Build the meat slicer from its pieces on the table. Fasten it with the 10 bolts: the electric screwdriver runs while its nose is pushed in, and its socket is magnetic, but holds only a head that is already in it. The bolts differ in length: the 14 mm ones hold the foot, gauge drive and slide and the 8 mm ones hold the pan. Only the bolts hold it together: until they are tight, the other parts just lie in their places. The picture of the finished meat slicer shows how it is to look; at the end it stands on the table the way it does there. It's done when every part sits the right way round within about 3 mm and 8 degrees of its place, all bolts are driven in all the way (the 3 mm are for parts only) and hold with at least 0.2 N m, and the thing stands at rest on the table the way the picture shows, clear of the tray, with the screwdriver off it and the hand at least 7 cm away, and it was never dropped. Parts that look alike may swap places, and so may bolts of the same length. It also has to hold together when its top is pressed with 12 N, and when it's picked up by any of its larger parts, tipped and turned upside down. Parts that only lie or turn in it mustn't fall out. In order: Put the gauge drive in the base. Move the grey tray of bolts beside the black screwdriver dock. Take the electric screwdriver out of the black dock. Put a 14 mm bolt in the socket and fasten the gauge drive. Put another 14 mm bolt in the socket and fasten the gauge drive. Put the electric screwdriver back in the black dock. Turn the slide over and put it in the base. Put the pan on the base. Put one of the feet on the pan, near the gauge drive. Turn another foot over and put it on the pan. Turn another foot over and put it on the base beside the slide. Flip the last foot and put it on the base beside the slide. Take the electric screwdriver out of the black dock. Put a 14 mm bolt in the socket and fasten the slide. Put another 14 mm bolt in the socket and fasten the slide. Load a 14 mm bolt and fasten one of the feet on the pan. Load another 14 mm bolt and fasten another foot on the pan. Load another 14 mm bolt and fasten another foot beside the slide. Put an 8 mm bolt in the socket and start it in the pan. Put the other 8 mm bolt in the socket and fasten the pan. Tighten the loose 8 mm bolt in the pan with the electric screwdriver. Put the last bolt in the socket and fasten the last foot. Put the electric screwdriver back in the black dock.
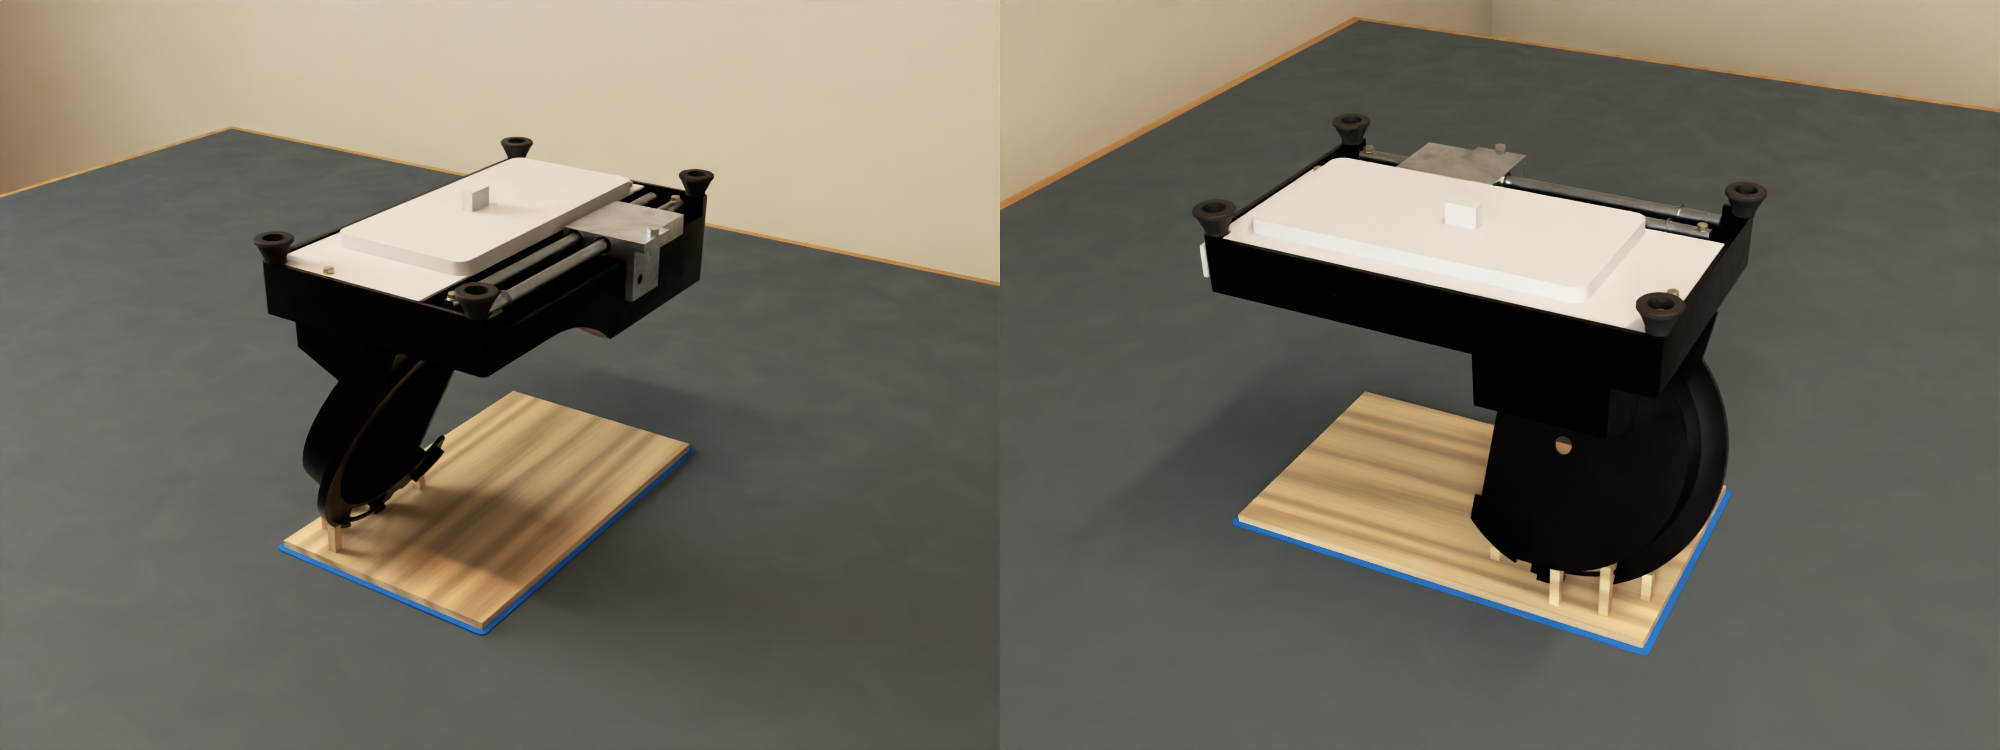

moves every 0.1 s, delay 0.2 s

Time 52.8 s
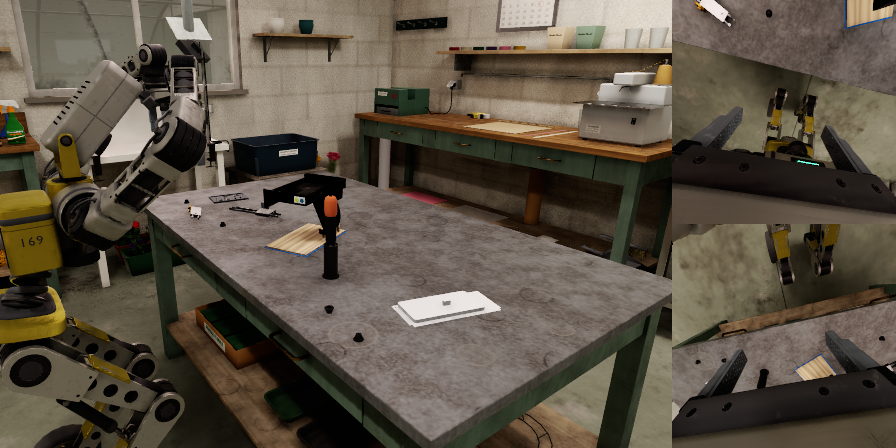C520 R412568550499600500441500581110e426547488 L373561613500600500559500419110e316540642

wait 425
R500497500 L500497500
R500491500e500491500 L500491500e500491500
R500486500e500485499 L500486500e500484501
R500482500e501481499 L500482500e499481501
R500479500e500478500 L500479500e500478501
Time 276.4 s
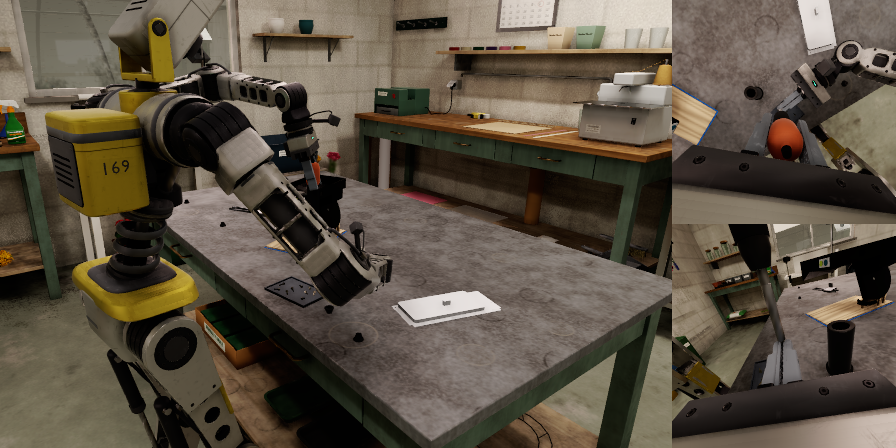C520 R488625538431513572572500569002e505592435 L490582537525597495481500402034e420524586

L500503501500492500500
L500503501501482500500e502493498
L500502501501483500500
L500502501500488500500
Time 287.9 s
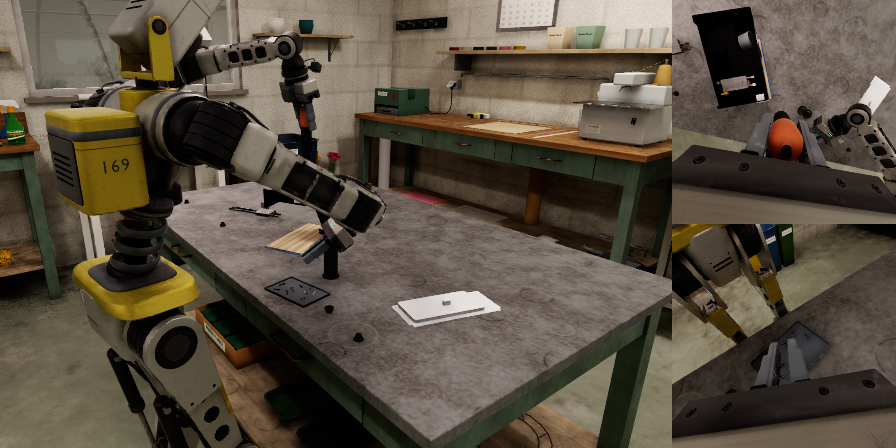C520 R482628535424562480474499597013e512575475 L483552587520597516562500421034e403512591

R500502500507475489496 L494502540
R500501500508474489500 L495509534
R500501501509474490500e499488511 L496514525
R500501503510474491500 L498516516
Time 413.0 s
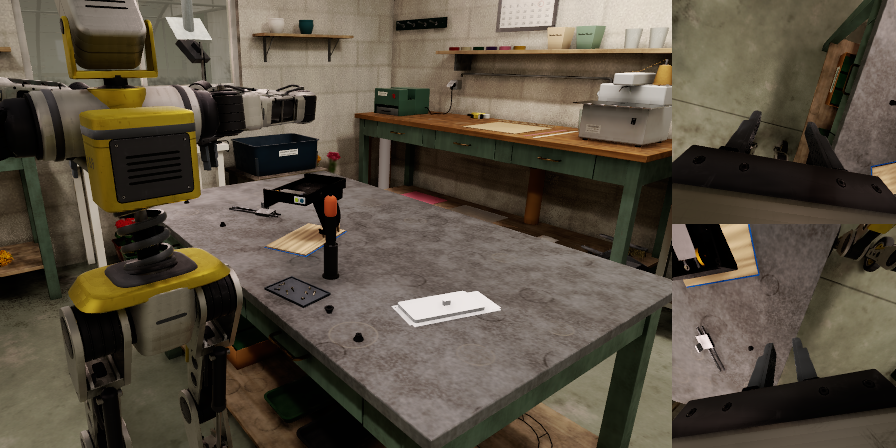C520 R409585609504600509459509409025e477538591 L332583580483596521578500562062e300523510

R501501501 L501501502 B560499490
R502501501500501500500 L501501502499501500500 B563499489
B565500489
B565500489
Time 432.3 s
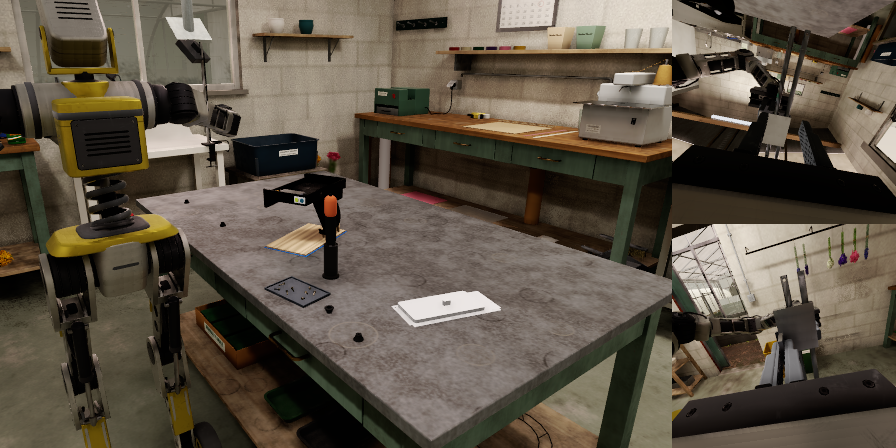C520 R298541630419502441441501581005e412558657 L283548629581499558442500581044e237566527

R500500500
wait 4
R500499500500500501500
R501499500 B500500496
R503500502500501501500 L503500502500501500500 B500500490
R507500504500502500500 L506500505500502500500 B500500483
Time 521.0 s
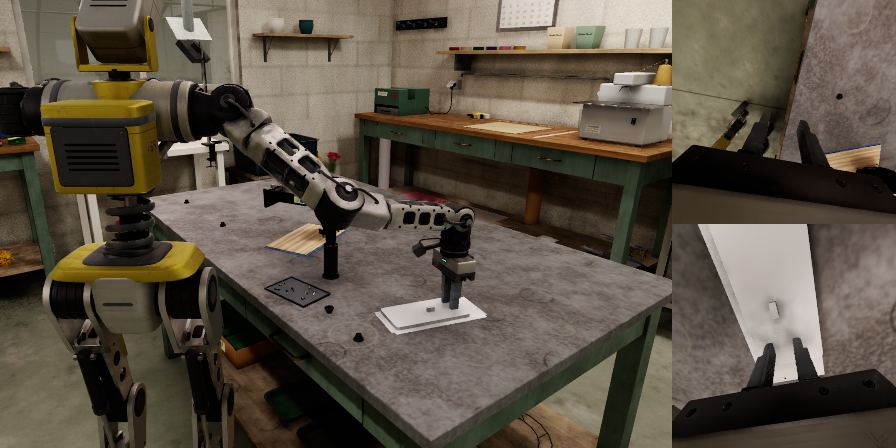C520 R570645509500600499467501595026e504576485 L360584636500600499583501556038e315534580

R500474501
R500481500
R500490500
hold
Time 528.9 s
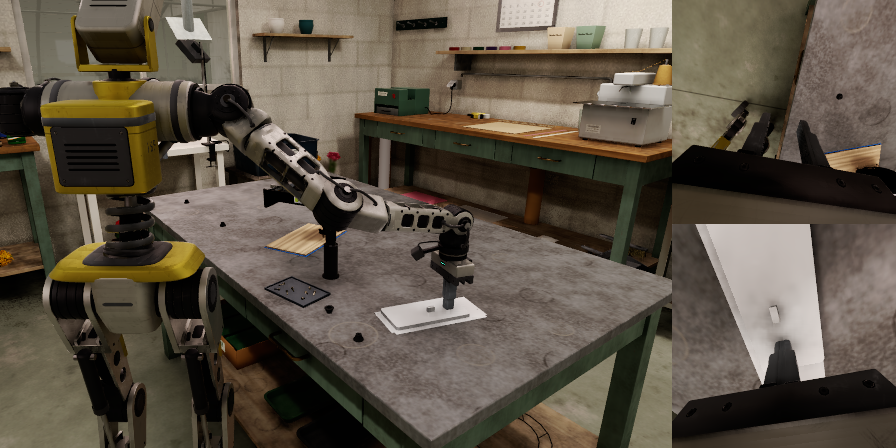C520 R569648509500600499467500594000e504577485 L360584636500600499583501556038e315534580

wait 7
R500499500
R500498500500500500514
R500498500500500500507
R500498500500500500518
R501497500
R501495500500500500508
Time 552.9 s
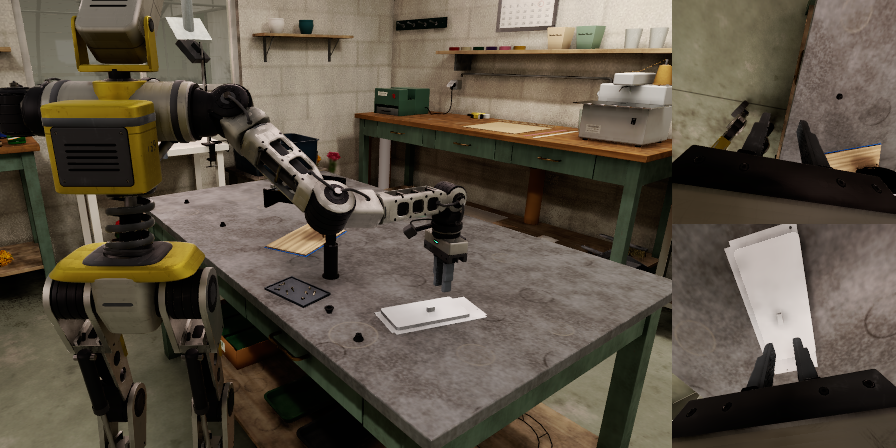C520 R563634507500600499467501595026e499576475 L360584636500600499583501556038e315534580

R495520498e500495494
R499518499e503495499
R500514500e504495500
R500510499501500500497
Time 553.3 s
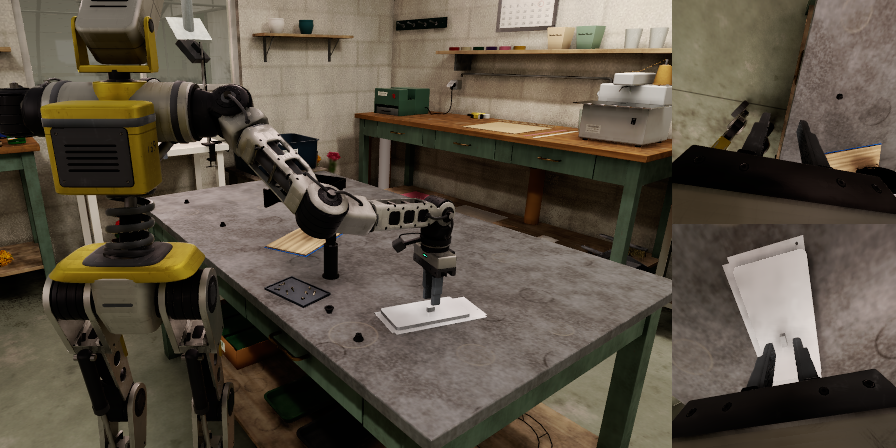C520 R558642505500600499467501594026e496575471 L360584636500600499583501556038e315534580

R500506499
R500503500
hold
hold
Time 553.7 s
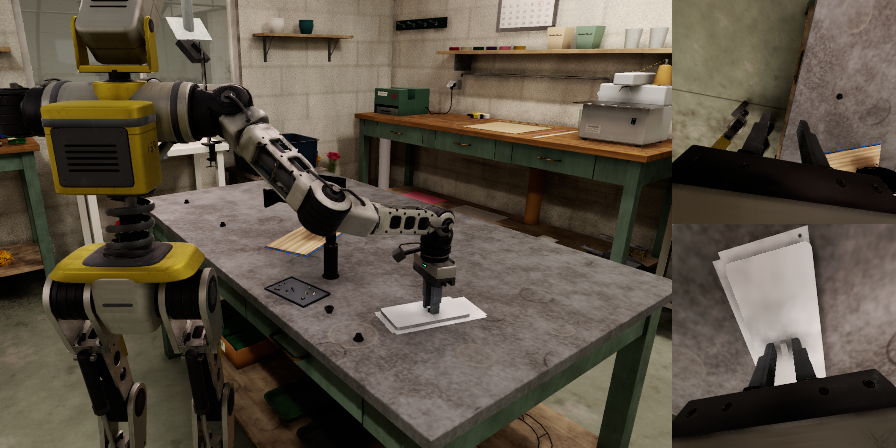C520 R558647505500600500467500594023e497575471 L360584636500600499583501556038e315534580

R500500500500500500487
hold
R500500500500500500491
hold
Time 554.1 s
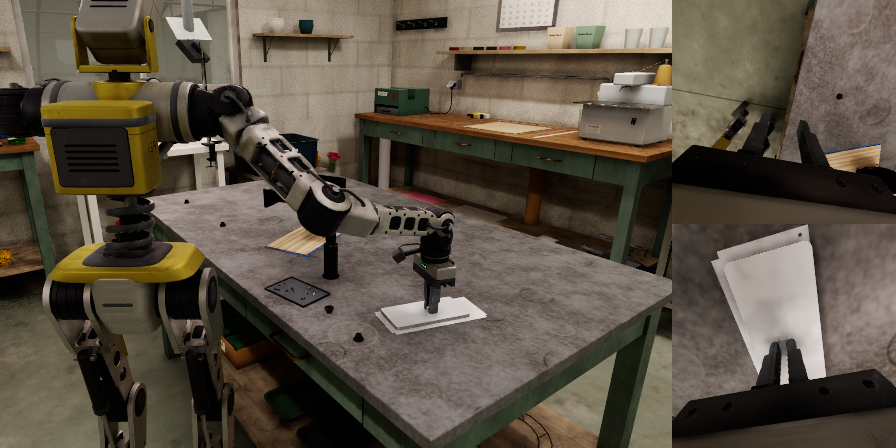C520 R558647505500600500467500594009e497575471 L360584636500600499583501556038e315534580

hold
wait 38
Re502496499
Re508486496
Re513476494
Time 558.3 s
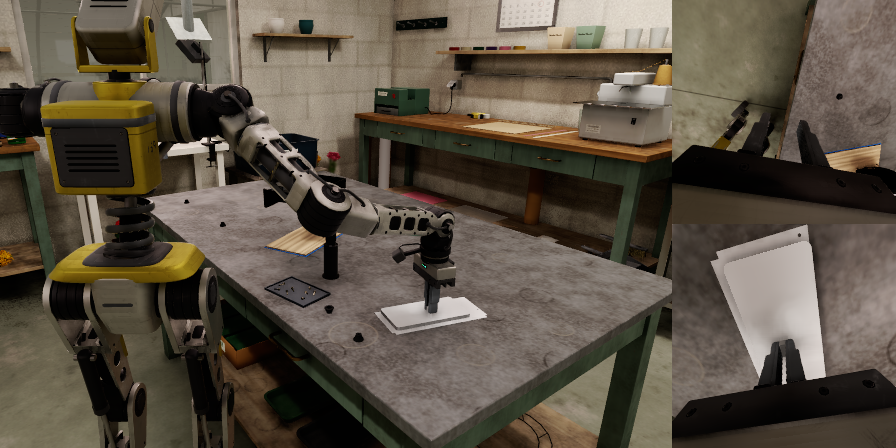C520 R558647505500600500467500594007e497575471 L360584636500600499583501556038e315534580

Re515471495
Re516470498
Re517470501
Re516471505
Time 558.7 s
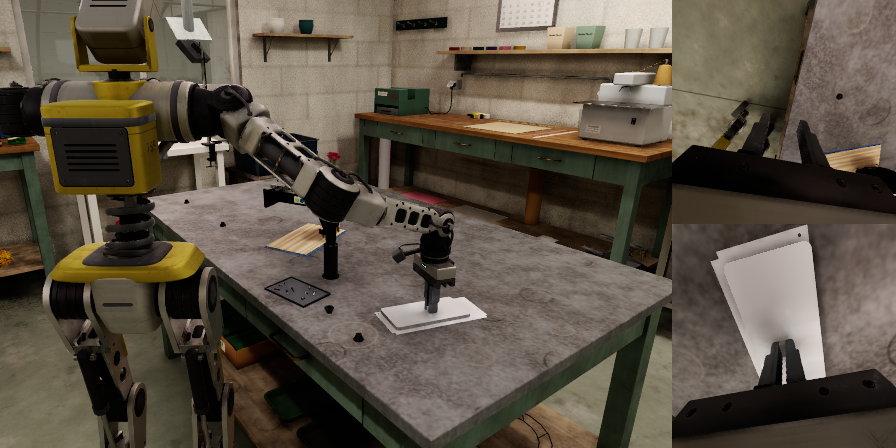C520 R558647505500600500467500594007e502566469 L360584636500600499583501556038e315534580

Re516472508 Le500503500
Re516473511
Re515474513
Re514476516
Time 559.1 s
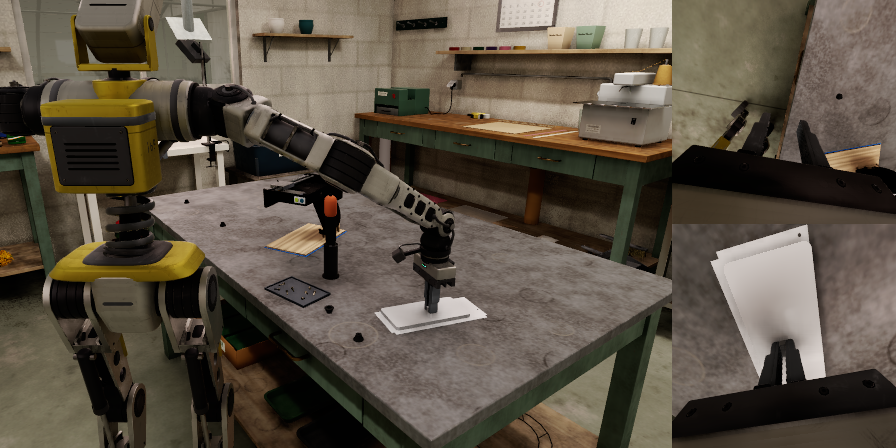C520 R558647505500600500467500594007e509553471 L360584636500600499583501556038e315534580

Re513479518
Re512480519
Re511483520
Re509485520
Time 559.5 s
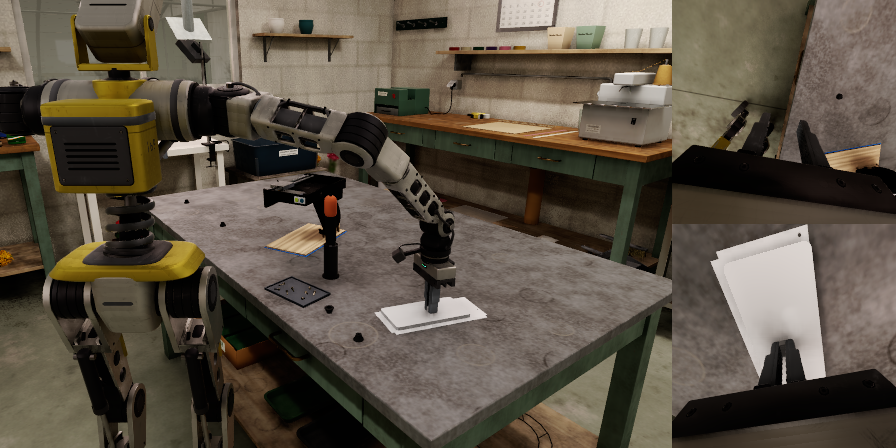C520 R558647505500600500467500594007e515542478 L360584636500600499583501556038e315534580

Re508487520
Re507490520
Re506491519
Re505493518
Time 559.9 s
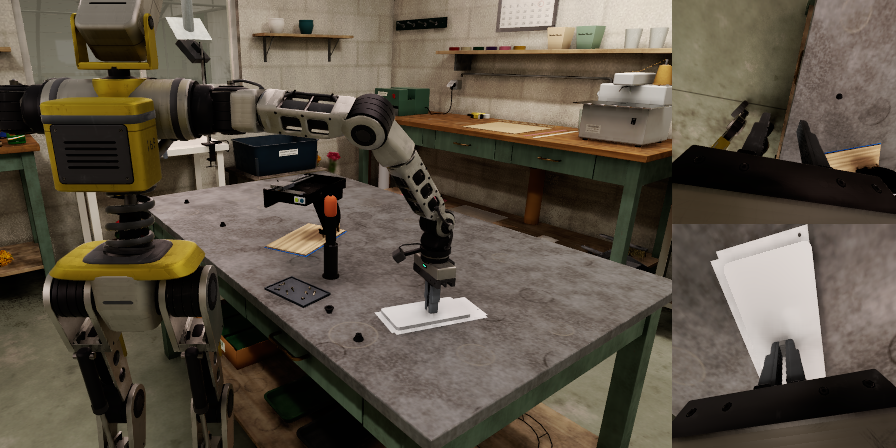C520 R559647505500600500467500594007e519535486 L360584636500600499583501556038e315534580

Re504495517
R500498500
R500494501
R500489504
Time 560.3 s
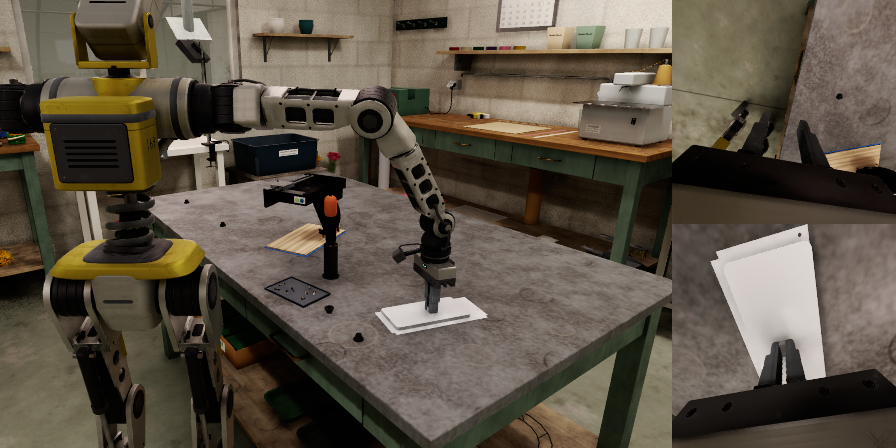C520 R559647505500600500467500594007e521532494 L360584636500600499583501556038e315534580

R501485508500499500500
R503483517500498500500
R504483527500497500500
R505484536500495500500
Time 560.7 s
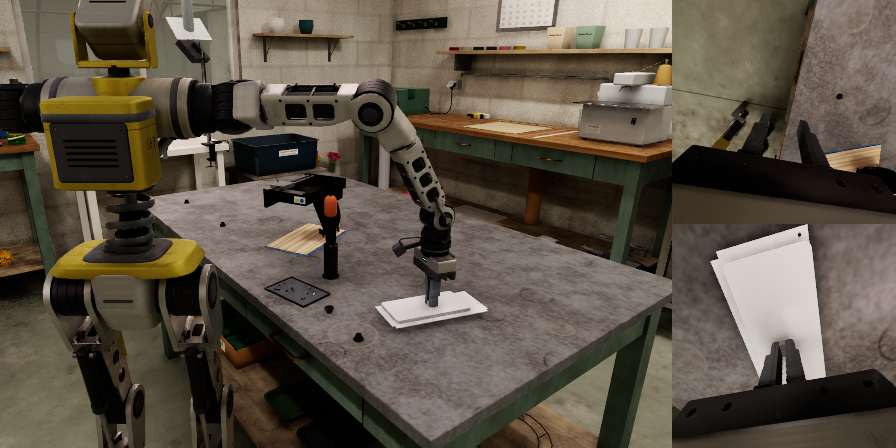C520 R559643506501600500466500594007e521528493 L360584636500600499583501556038e315534580

R505485542500494501500
R504486545500495500500
R503486545500495500500
R501485544500495500500
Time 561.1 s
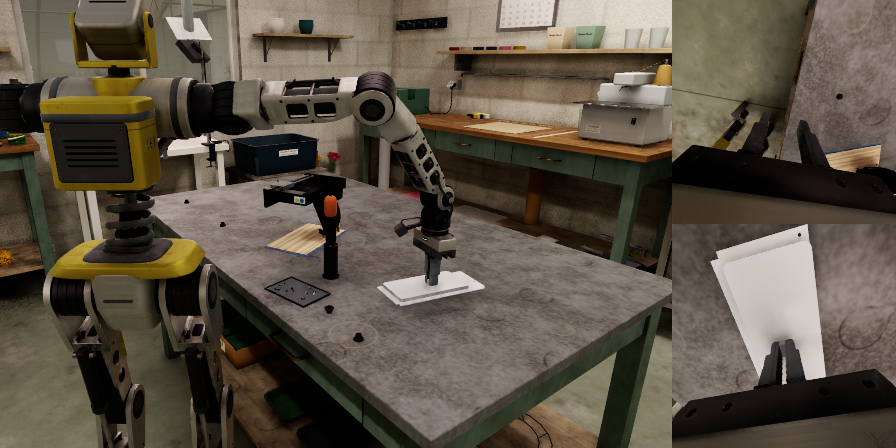C520 R561636521500600500460500592007e521526497 L360584636500600499583501556038e315534580

R500483543500495500500
R497483544501494500500
R495482544501494500500
R494481543500494500500e501511512
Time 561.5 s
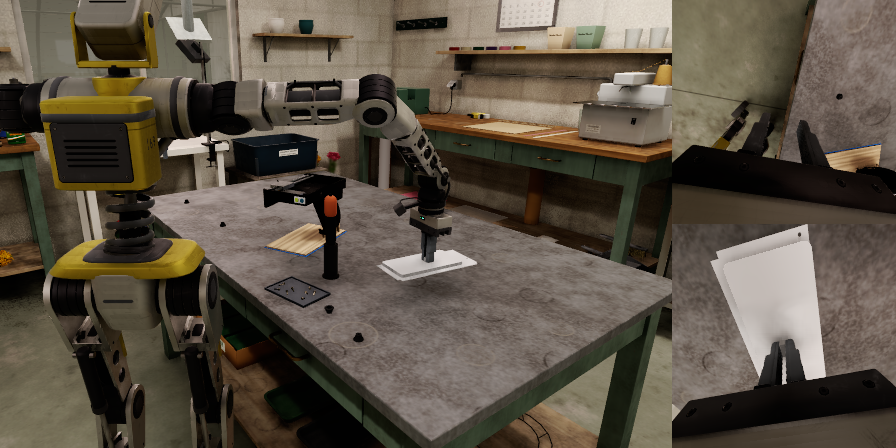C520 R561629541500600499453501588007e522528502 L360584636500600499583501556038e315534580

R494481542500495500500
R492481542500495500500
R489481542500495500500
R487482542500494500500
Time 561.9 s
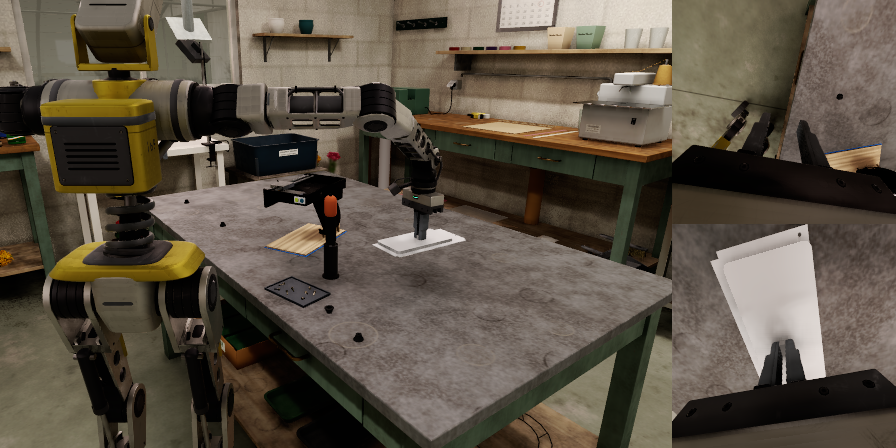C520 R559621560500600500445500584007e523532508 L360584636499600499583501556038e315534580

R487482541500494500500
R485481540501495500500
R482481540501495500500
R480481539500494500500
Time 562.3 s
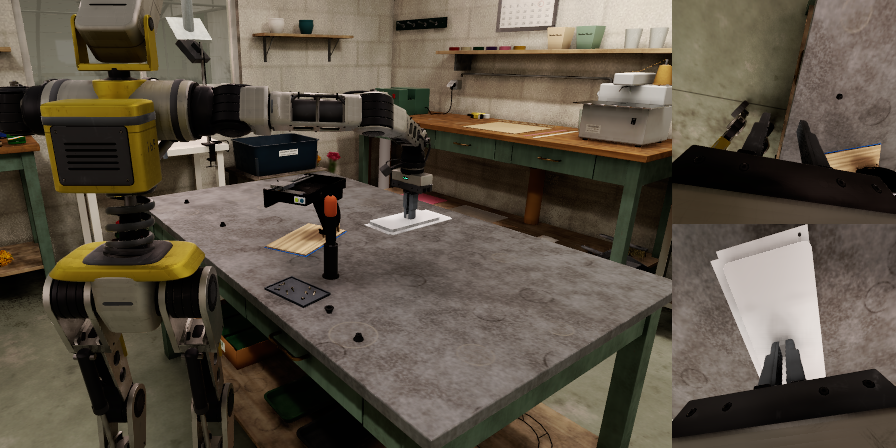C520 R553612579499600499438500579007e522536518 L360584636500600499583501556038e315534580

R478482538500494500500
R476483536500495500500
R473484534500495500500
R470484533500494500500
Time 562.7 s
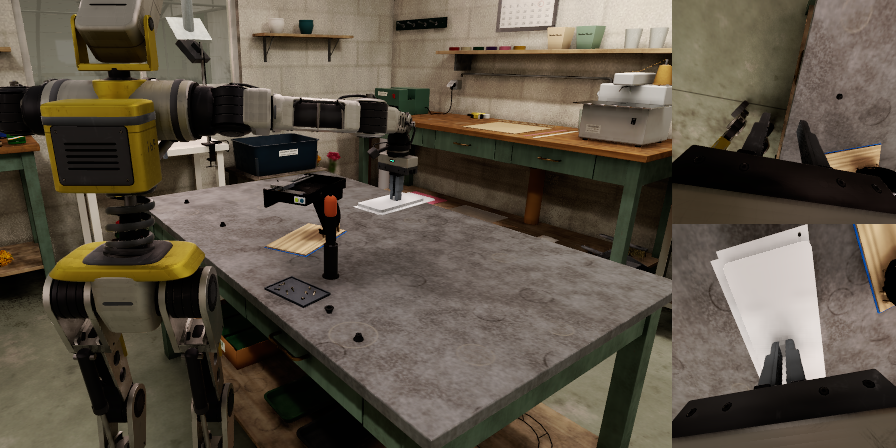C520 R545604596499600500432499573007e520539529 L360584636500600499583501556038e315534580

R469484533500494500500
R467485530500495500500
R465486527500495500500
R462488525501494500500
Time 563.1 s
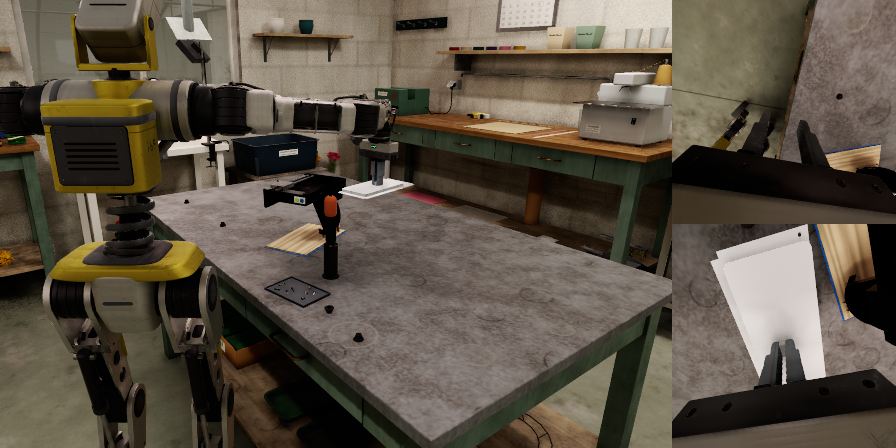C520 R532597611499600500426500567007e516540541 L360584636500600499583501556038e315534580

R460490523501494500500
R458492520500495500500
R456495517500495501500
R454498514500494501500
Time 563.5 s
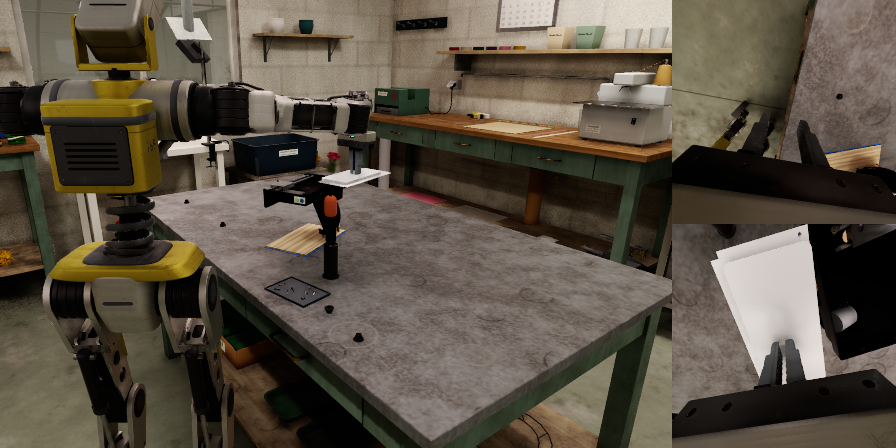C520 R515591622500600500420499560007e511540550 L360584636500600499583501556038e315534580

R454501509500494500500
R458504506500495500500
R463506503500496501500
R473505501500497501500e495500506
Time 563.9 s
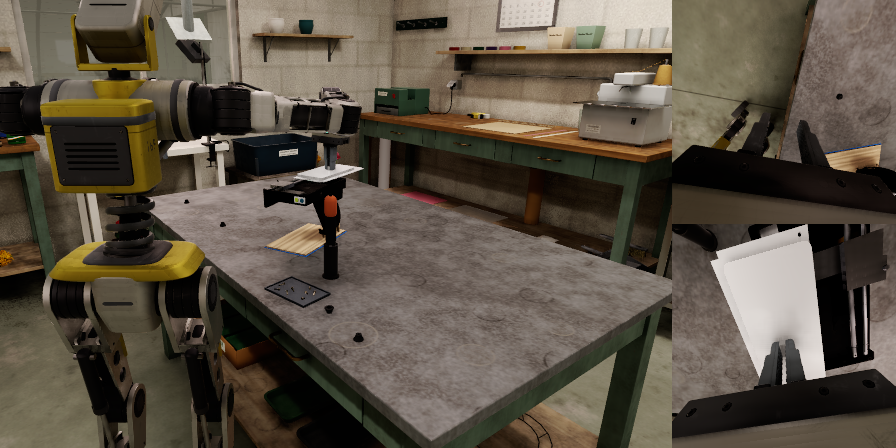C520 R495590628499600500415500553007e506541557 L360584636500600499583501556038e315534580

R484503500500498500500
R492501500
hold
hold
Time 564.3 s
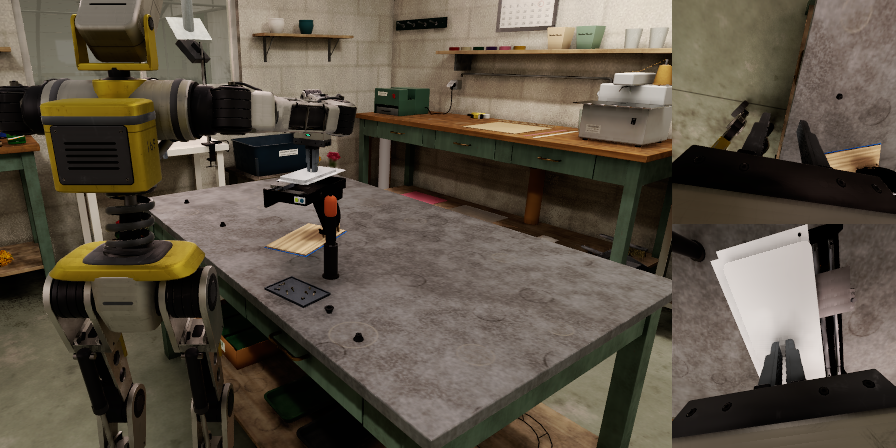C520 R483592629499600500413499549007e503542559 L360584636500600499583501556038e315534580

hold
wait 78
R500501500
R500505500500499500500
R501510500
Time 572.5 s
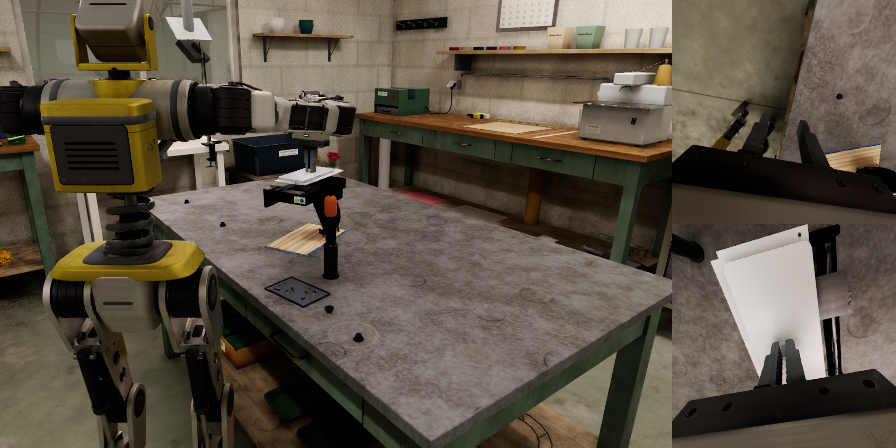C520 R482592629499600500413499549007e503542560 L360584636500600499583501556038e315534580

R501513501
R501514501500500499500
R500510501
R500506500
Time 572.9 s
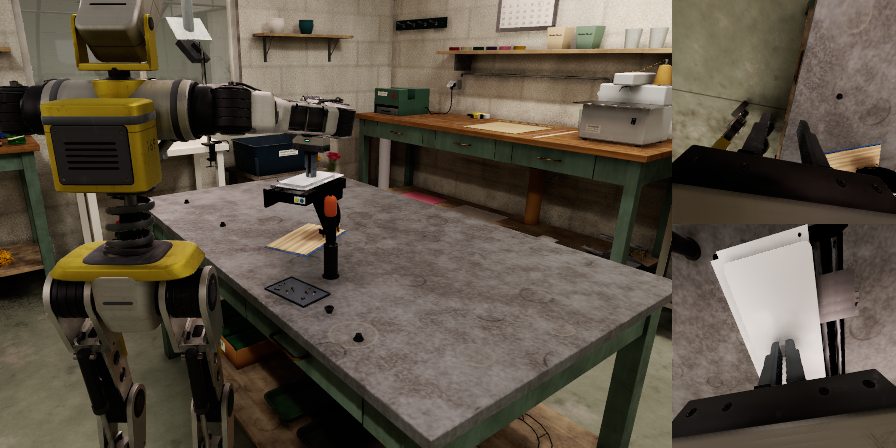C520 R483597629499600500412499548007e503544560 L360584636500600499583501556038e315534580

R500504500
R500503500
R500503500
R500502499
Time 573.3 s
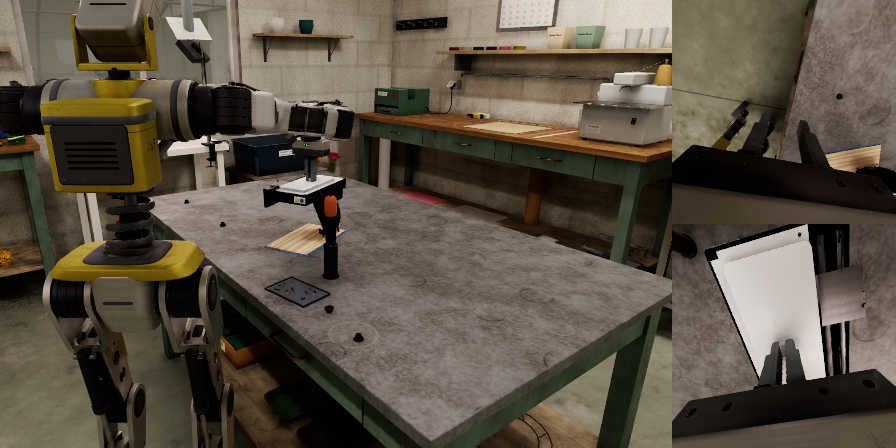C520 R483600629500600500413500548007e503545560 L360584636500600499583501556038e315534580

hold
hold
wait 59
R500502500500500500514
hold
